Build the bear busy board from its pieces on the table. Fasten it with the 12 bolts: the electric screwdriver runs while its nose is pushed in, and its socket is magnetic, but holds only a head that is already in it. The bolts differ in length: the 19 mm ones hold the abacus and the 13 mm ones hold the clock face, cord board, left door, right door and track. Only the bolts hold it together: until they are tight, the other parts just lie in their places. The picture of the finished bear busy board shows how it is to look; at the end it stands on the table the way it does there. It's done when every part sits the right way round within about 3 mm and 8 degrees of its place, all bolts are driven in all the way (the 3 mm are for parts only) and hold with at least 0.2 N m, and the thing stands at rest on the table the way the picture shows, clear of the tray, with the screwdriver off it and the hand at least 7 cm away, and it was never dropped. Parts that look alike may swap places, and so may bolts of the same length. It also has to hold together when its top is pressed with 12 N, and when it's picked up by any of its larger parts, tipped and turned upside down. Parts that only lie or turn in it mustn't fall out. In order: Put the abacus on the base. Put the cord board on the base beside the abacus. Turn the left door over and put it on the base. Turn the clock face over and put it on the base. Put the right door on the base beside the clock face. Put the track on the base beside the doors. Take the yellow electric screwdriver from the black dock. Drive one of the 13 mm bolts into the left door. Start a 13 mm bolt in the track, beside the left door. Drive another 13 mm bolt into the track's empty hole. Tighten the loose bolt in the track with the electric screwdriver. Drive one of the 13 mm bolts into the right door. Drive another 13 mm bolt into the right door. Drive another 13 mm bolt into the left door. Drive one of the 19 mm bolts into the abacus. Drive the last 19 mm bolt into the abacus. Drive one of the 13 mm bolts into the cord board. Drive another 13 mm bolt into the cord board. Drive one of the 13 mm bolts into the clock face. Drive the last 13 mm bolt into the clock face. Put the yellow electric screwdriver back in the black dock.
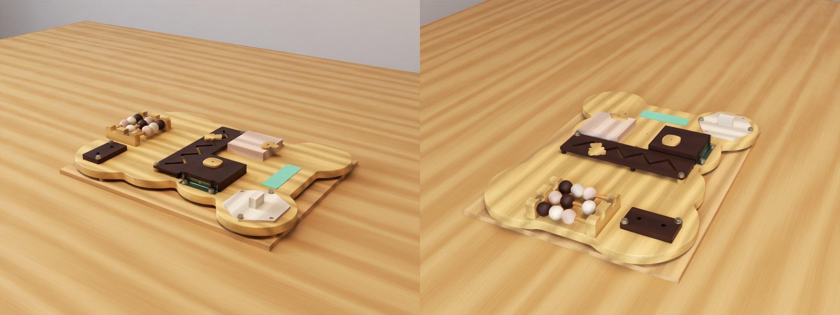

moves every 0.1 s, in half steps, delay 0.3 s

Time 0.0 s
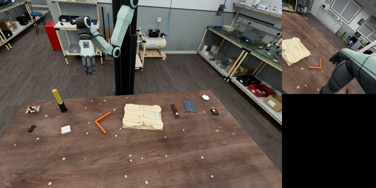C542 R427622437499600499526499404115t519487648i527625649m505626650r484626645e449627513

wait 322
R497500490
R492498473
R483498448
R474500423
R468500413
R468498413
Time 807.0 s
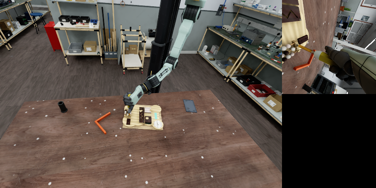C542 R477664403408538513489509401000t580614595i528540585m507538570r484537560e575636498

R500504500
R500504500
R501504502
R501504502
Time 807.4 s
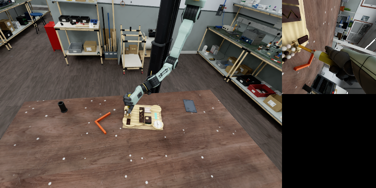C542 R477664403408538513489509401000t580614595i528540585m507538570r484537560e575636498

R503504501
R502504499
R500504500
R498502501
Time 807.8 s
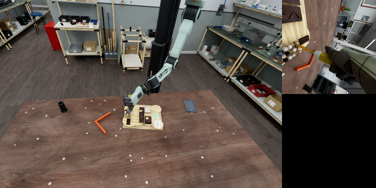C542 R477665403408538513489509401000t580614595i528540585m507538570r484537560e575636498

R498506501
R496510502
R496510502
R499510503
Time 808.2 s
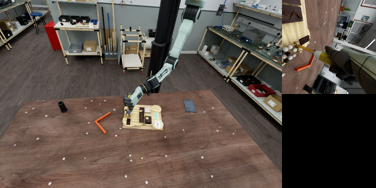C542 R477666403408538513489509401000t580614595i528540585m507538569r484537560e575636498

R499510503
hold
hold
hold
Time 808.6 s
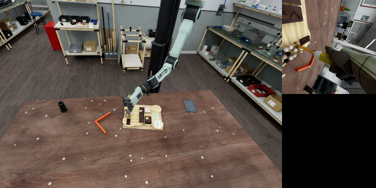C542 R476667403409539513490508401000t580614595i528540584m506538569r484537560e574636498

hold
hold
R501510502
hold
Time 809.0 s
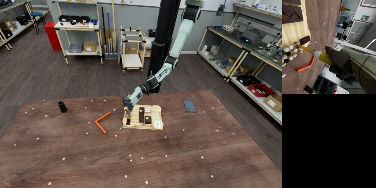C542 R476667403409539513490508401000t580614595i528540584m506538569r484537560e574636498

hold
R498508501
hold
R501508502
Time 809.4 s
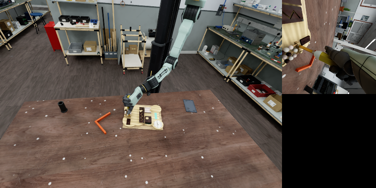C542 R476667403409539513490508401000t580614595i528540584m506538569r484537560e574636498

hold
hold
R499510503
hold
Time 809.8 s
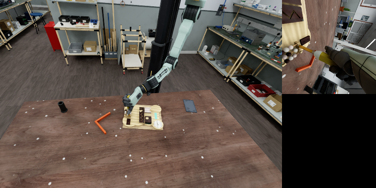C542 R476667403409539513490508401000t580614595i528540584m506538569r484537560e574636498

hold
R501508502
hold
R501510502
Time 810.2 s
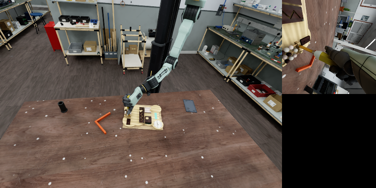C542 R476667403409539513490508401000t580614595i528540584m506538569r484537560e574636498

hold
R501508502
hold
hold
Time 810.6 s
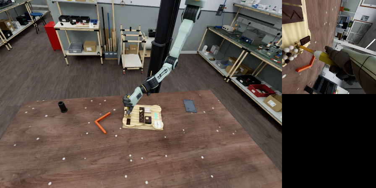C542 R476668403409539513490508401000t580614595i528540584m506538569r484537560e574636498

hold
hold
hold
R501510502
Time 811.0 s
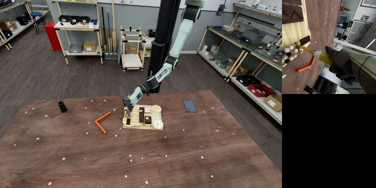C542 R476668403409539513490508401000t580614595i528540584m506538569r484537560e574636498

hold
hold
hold
hold
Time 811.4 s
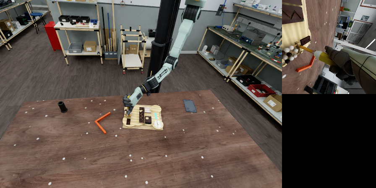C542 R476668403409539513490508401000t580614595i528540584m506538569r484537560e574636498

hold
hold
R501510502
R499510503
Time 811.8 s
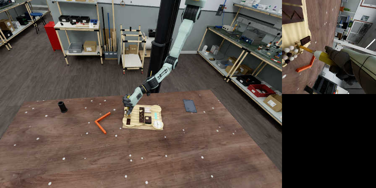C542 R476668403409539513490508401000t580614595i528540584m506538569r484537560e574636498

hold
hold
hold
hold
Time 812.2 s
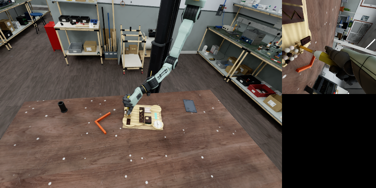C542 R476668403409539513490508401000t580614595i528540584m506538569r484537560e574636498

hold
hold
hold
R501510502
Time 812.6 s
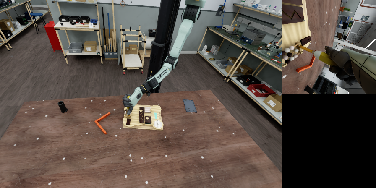C542 R476668403409539513490508401000t580614595i528540584m506538569r484537560e574636498

hold
hold
hold
hold
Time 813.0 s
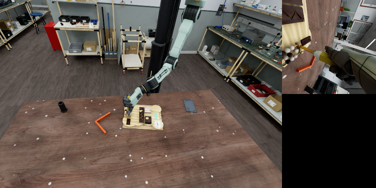C542 R476668403409539513490508401000t580614595i528540584m506538569r484537560e574636498

hold
hold
hold
hold
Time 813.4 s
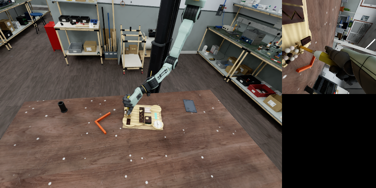C542 R476668403409539513490508401000t580614595i528540584m506538569r484537560e574636498

hold
hold
hold
R499508503
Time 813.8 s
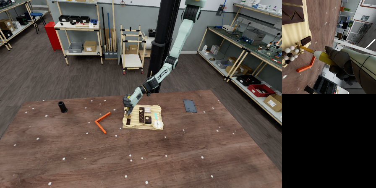C542 R476668403409539513490508401000t581614595i528541585m506539570r484537560e574636498

hold
hold
hold
hold
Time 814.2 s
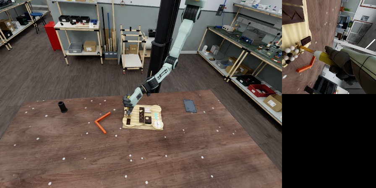C542 R476668403409539513490508401000t580614595i528540584m506538570r484537560e574636498

hold
hold
R500506500501500502500
R502502499501496502500
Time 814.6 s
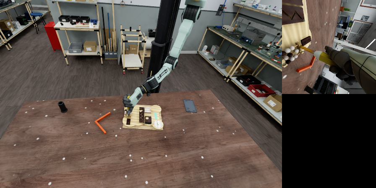C542 R476668403409539513490508401000t580614595i528540584m506538570r484537560e574636498

R503498496501490502500
R504498495501488502500
R504498498499492503500
R503498501498500501500
R501498502500504500500
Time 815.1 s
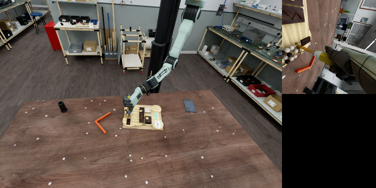C542 R476668402408539508495509401000t580614595i528540584m506538570r484537560e574637499

R501496502
R503494501
R501492502
hold
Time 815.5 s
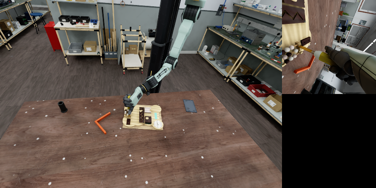C542 R477668402408538508495509401000t580614595i528541585m506538570r484537560e575637500

R501492502
hold
hold
hold
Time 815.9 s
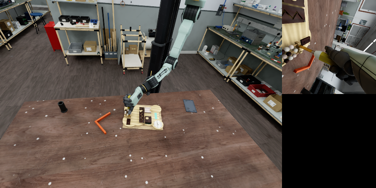C542 R477667402408537508495509401000t580614595i528541585m507538570r484537560e575637500

hold
hold
hold
hold
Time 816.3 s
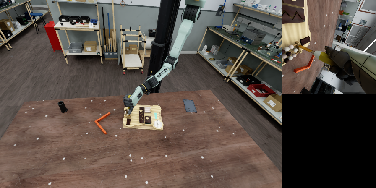C542 R477667402408538508495509401000t580614595i528541585m507538570r484537560e575637500

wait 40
R502484499
R503466501
R517464506501504493500
R541474516502506483500
R565490526504508475500
R581510535507510467500
